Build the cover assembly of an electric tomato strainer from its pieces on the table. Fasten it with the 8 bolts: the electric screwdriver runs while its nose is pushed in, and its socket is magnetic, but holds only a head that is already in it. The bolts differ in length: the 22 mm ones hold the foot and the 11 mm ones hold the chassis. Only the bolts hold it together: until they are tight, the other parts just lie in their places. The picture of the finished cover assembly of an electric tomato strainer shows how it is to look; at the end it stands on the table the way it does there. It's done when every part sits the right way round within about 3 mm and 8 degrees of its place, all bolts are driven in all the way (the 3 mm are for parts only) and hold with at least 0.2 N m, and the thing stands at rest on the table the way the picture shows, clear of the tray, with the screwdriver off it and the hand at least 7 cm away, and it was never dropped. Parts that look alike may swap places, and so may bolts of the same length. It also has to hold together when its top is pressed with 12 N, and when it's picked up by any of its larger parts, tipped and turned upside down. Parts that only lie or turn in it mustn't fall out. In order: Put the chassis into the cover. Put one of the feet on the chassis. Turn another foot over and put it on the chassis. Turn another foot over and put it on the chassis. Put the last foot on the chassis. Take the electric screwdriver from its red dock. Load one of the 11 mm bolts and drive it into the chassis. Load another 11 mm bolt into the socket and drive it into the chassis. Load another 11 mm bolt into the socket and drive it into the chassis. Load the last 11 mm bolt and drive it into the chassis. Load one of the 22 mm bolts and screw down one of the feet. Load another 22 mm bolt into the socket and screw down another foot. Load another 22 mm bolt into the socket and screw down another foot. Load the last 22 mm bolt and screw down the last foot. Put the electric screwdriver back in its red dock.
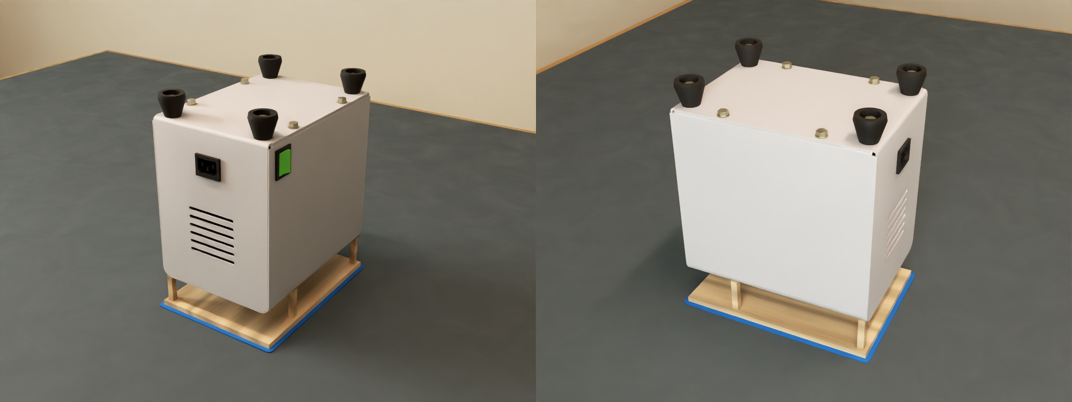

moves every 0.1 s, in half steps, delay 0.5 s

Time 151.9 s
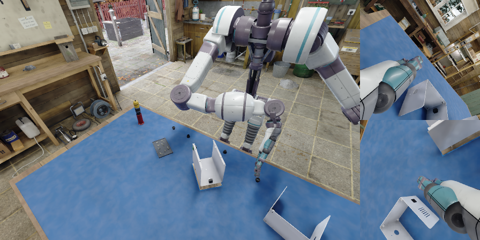C540 R602657353544535417439579501035t572628592i538677620m506689626e498625446 L663672314414513550547478586035t572372592i538323619m507310626e726643421

hold
hold
hold
hold
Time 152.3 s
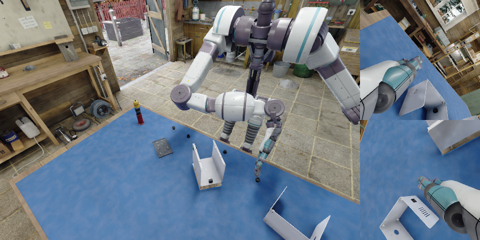C540 R602657353544535417439579501035t572628592i538677620m506689626e498625446 L663672314414513550547478586035t572372592i538323619m507310626e726643421

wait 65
R499500497501500498500 L496498499503500499500
R496502492504500495500 L487496496507500492500
R492506485509500490500 L476494490512500483500
R488508479513500485500 L468492490517500478500
R485510474514498481500 L462492488520498475500
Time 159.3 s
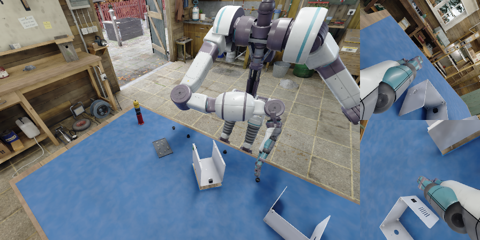C540 R602657353544535417439579501035t572628592i538677620m506689626e498625446 L663672314414513550547478586035t572372592i538323619m507310626e726643421

R484510472517498480500 L460492487521498473500
R484510472517498480500 L458492487522500471500
R486510471517498480500 L456492486522500471500
R487512469517498480500 L456492486522498471500
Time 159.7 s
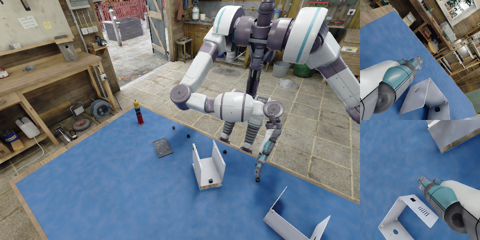C540 R601657350546536419443582505035t572628592i538677620m506689626e498625447 L660671313416517551545468584035t572372592i538323619m507310626e728640419

R484510470517500480500 L457492489522498471500
R484510472517500480500 L459490489521500473500e506436439
R484510472517498478500 L457490489521500473500
R484510472517498478500 L458492487522500471500
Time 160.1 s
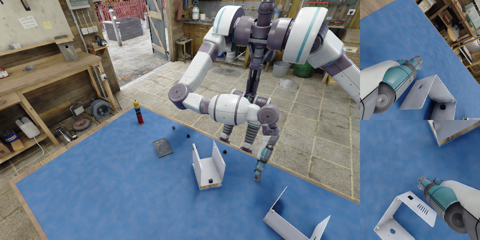C540 R598660344553539424457589516035t572628592i538677620m506689626e495625449 L650670310421525555534444575035t572372592i538323619m507310626e734627409

R482508469517498480500 L459494485522500471500
R482508469517498480500 L459494483519500472500
R482508469517498480500 L459494483519500472500e454500448
R484510472517498480500 L459494485519500472500
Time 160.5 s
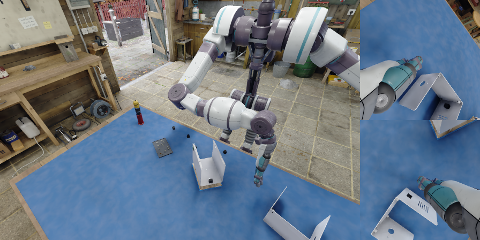C540 R595663338559539429472592527035t572628592i538677620m506689626e495625449 L641669308426531560521426564035t572372592i538323619m507310626e735614396

R483510474517500480500 L456494486522500471500
R484512472517500480500 L456496486522500471500
R487512469515498479500 L455496484521500473500
R487518467514498481500 L454496486521500473500
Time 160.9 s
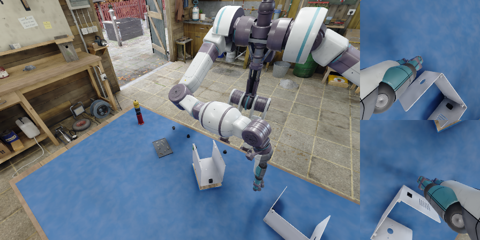C540 R592664331566538435486591539035t572628592i538677620m506689626e497625448 L632668305433536565504414551035t572372592i538323619m507310626e727610383

R490530463516500482500 L454500488522502471500
R499538464516500484500 L452510493521502473500
R506546468510500488500 L453530504517502478500
R510544476 L458544514514502483500
